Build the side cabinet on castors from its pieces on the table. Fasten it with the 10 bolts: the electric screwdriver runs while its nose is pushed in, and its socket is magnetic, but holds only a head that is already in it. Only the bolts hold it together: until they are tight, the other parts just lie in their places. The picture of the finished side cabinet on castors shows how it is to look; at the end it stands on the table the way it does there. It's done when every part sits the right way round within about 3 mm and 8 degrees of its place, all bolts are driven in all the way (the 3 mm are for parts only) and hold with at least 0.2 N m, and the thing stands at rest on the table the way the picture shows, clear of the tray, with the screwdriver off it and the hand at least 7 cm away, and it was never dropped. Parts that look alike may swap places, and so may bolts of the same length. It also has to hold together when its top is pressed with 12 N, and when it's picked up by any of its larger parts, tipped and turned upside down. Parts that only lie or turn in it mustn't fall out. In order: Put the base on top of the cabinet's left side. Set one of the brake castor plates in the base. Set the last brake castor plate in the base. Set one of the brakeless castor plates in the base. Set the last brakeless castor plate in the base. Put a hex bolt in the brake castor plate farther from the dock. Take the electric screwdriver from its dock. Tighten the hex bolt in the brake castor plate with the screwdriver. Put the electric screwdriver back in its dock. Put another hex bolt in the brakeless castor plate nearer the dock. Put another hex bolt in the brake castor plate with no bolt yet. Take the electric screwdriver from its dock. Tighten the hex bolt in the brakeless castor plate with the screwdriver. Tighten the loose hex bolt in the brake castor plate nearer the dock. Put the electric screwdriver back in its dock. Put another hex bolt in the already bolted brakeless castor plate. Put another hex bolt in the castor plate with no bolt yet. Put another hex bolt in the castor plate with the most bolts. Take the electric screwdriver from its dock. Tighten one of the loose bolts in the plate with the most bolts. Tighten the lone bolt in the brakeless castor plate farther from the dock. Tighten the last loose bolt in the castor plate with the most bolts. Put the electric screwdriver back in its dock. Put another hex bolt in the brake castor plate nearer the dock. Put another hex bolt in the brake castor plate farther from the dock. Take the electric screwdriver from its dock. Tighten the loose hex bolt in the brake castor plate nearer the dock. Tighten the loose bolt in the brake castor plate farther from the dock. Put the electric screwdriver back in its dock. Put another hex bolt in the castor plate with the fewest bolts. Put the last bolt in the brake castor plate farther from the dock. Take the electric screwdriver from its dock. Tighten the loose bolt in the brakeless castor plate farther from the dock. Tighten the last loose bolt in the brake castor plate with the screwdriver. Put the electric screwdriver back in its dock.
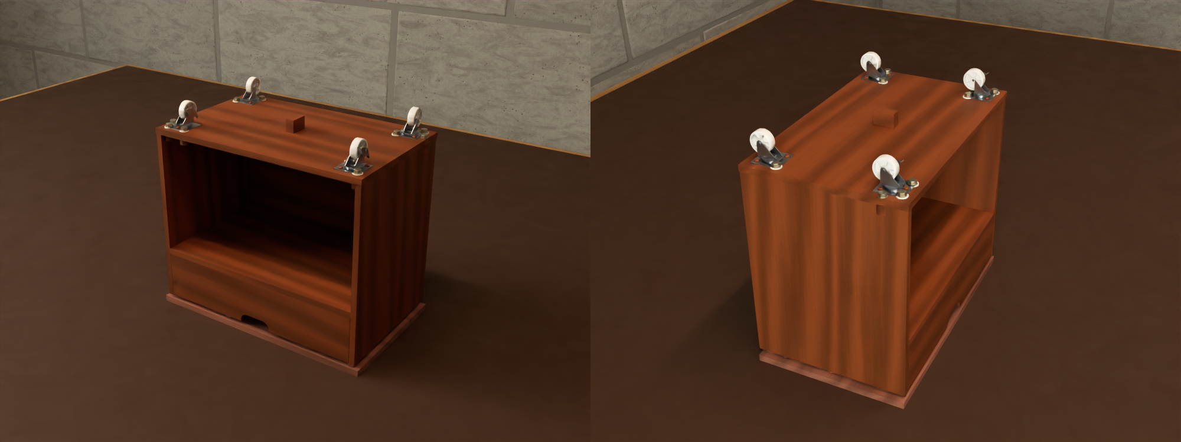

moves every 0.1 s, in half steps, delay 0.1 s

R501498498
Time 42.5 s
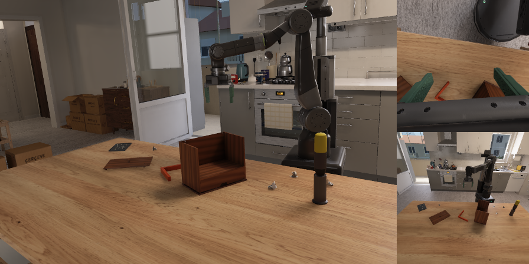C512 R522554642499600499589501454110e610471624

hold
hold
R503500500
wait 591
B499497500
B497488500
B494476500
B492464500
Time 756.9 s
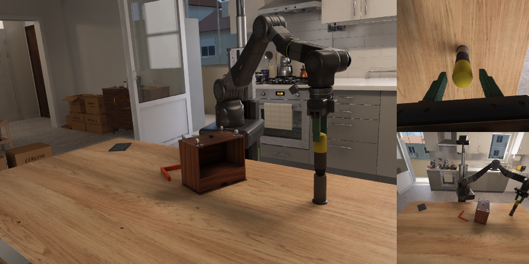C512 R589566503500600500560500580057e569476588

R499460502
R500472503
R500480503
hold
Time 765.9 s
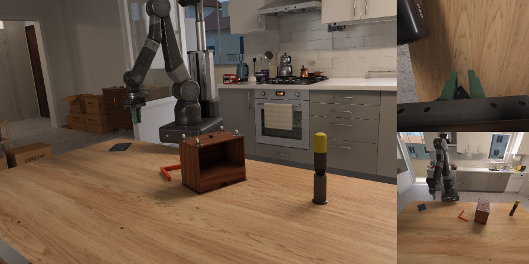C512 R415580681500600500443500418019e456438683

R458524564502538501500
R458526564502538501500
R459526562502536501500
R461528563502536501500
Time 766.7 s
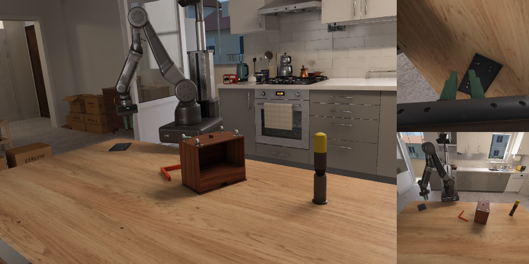C512 R397592709500600500408500461019e430447693

R465536559502536501500
R467540558502538501500
R470544555502536501500
R474548546502534501500
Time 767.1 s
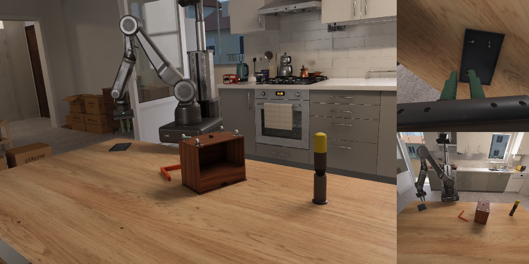C512 R389601722501600500401501489019e418455702

R479546537502530501500
R488544526500524500500
R493538515500518500500
R495530506502510501500
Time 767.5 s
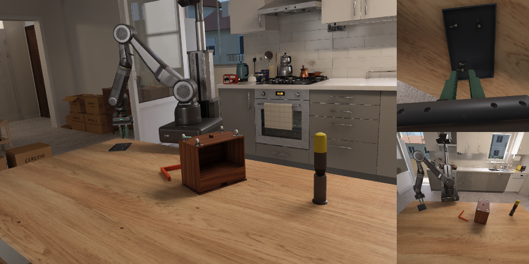C512 R385611730501600500401501510019e408464709

R499522502
R500510500
hold
hold
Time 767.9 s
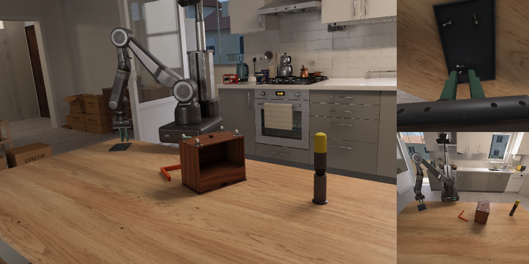C512 R385615730501600501401501513019e404468710

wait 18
R502502497
R505508491
R505514486
R504516488
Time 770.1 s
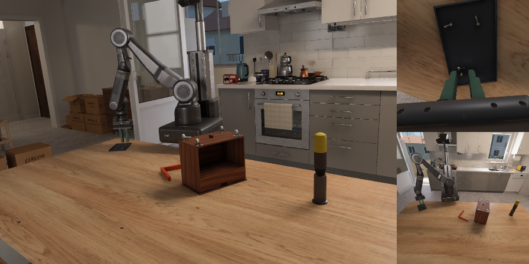C512 R385616729501600501401501513019e403469710

R502516491
R502510494
R501506498
hold
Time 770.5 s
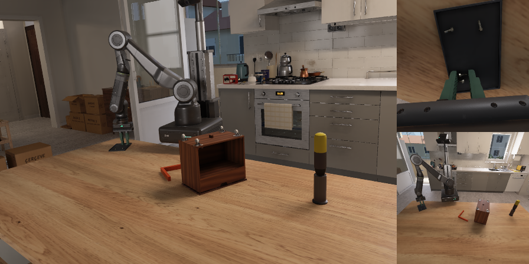C512 R385619728501600501401501513019e400471709

R503502500
hold
R501502498
R501500498500500500497
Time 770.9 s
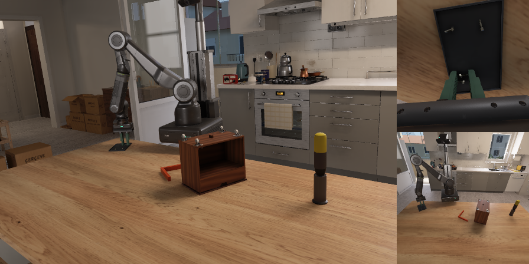C512 R385620728501600501401501513019e400472709

hold
hold
hold
R500500500500500500497
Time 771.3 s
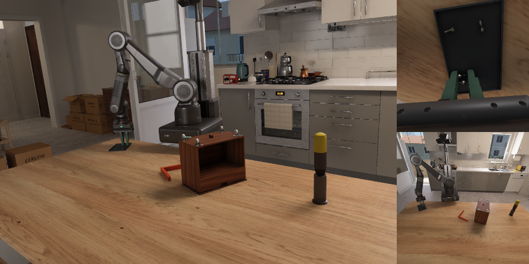C512 R385620728501600501401501513016e400472709

hold
R503500500500500500497
hold
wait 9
R498496499
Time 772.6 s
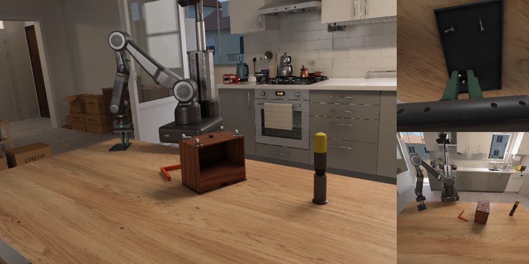C512 R386620728501600500401501513014e400472709

R495484496
R489476494
R488490493
R489510494
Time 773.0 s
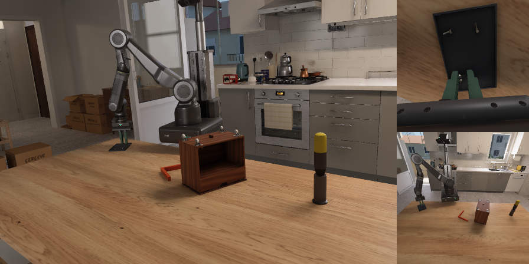C512 R384617727501600500401501513014e402470708

R492514497
R498508499
hold
R503502500
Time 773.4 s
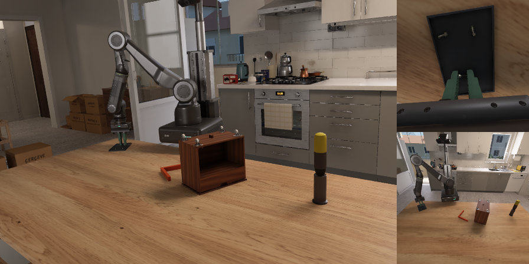C512 R382620726501600500401501513014e400472707

R501502498
R501502498500500500506
hold
hold
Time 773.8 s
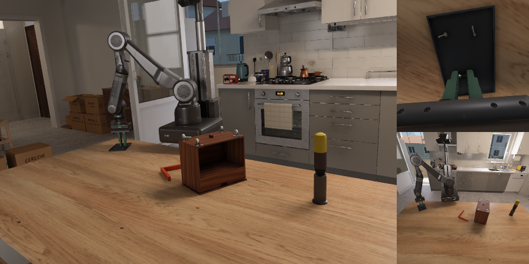C512 R382620726501600500401501513014e399473707

hold
hold
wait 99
R500494500
R498482503
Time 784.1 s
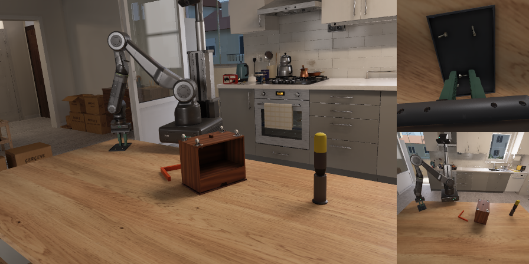C512 R382620726501600500401501513020e399473707

R498474506498494496500
R499480504499486489500
R502492501498478483500
R504496501495472481500
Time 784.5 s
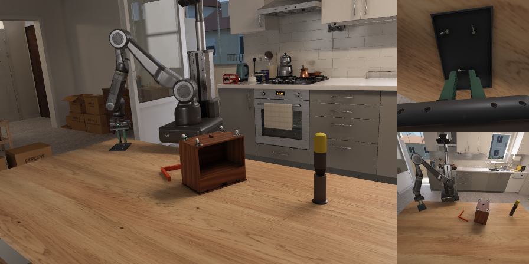C512 R382616727505600500400505508020e401470708

R503496502493472479500
R503496502492472481500
R504494501492472481500
R506494502490472480500
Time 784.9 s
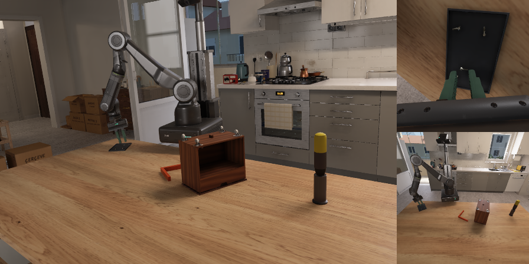C512 R382616728520598498403519486020e399473708

R503496502489472479500
R502496504488474480500
R503496502488474480500
R503496502486474482500
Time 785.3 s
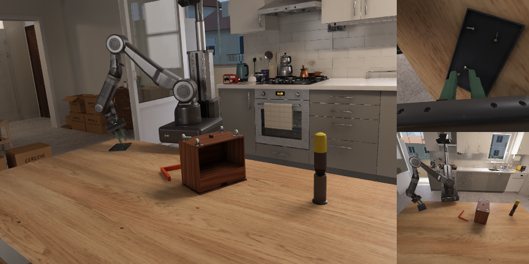C512 R383615729535593496412531464020e396477709

R502496501486474482500
R503496502485476481500
R503496502482476481500
R503496502482476481500
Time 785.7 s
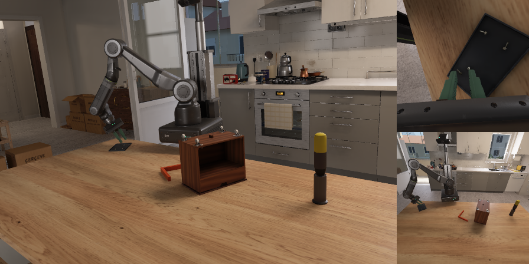C512 R383614729549587494427538444020e392482710

R503496502482478481500
R503496502479478481500
R503496502479478481500
R502496501478480483500
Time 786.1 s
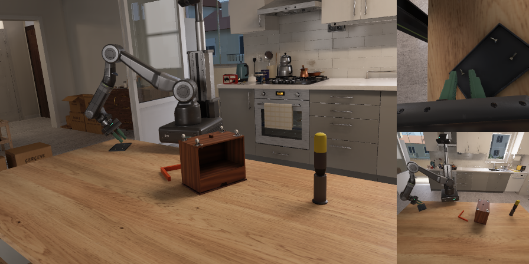C512 R384613730563578492444538426020e388489711

R502498501478480483500
R502498504476480482500
R500496503476482482500
R502496501476484482500
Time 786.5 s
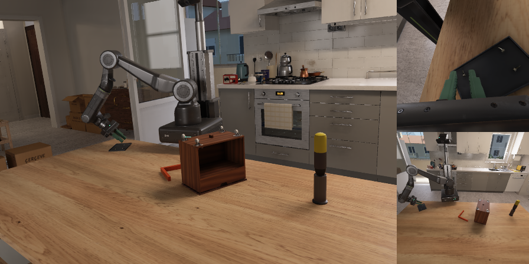C512 R384613731574567490461530413020e384496712

R503498502473484482500
R503498502473484482500
R503498502475486483500
R502498501475488486500
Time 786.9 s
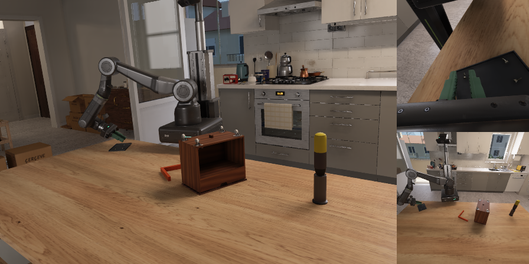C512 R384612732584554489476516404020e381505713

R502500501477490487500
R502500501483492489500
R503502502489496491500
R503510502494498495500
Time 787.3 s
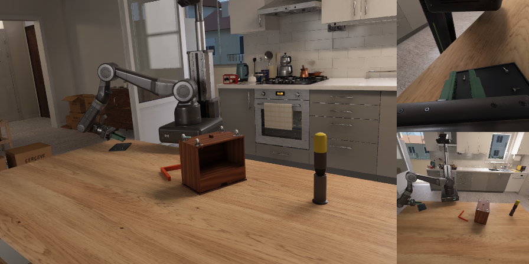C512 R384612732589543488485502401020e379512714

R503514502
hold
hold
hold
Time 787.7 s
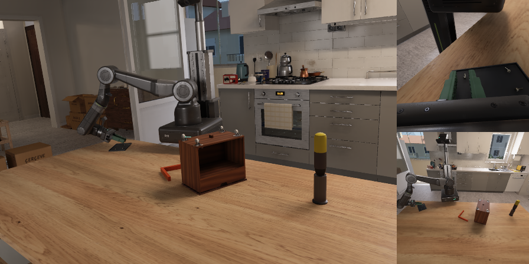C512 R384614733590541487486499401020e378515715

hold
hold
hold
hold
R503500500
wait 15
R504500498500500500497
R511502496
R516504495
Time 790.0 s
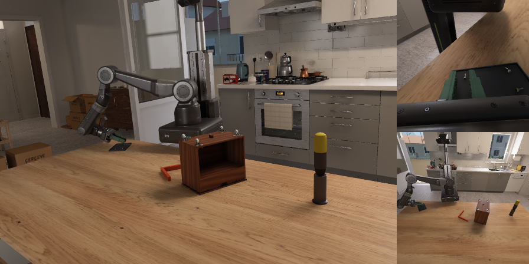C512 R385615733590541487486500401020e378515715

R514508495
R510510497500500500497
R507508498
R503504500502500501497
